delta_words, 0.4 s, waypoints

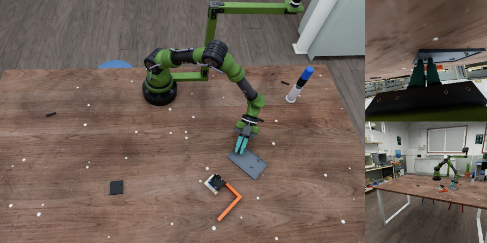R 267 991 447, -27 64 -72, 94 0 -35, 10. Camera 1013, 2 86 51, 100 -2 0

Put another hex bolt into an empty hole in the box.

R close 4
